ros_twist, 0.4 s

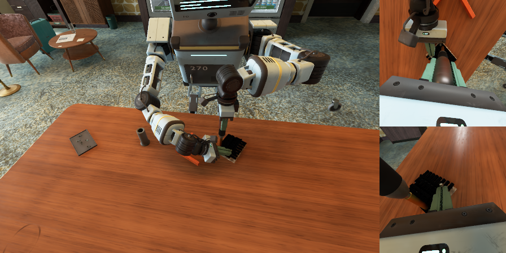R 543 104 42, -21 84 -50, 97 25 0, 3. L 502 73 184, 0 0 -100, -100 -6 0, 34. Base. Camera 997 17 717, -66 -11 -74, -10 99 -5

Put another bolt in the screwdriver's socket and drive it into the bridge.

right_twist: {linear: {x: -0.001, y: 0.001, z: -0.005}, angular: {x: 0.00, y: 0.00, z: 0.00}}
right_gripper: {position: 0.000}
left_twist: {linear: {x: 0.000, y: 0.000, z: 0.000}, angular: {x: 0.00, y: 0.00, z: 0.00}}
left_gripper: {position: 0.000}
cmd_vel: {linear: {x: 0.000, y: 0.000}, angular: {z: 0.000}}
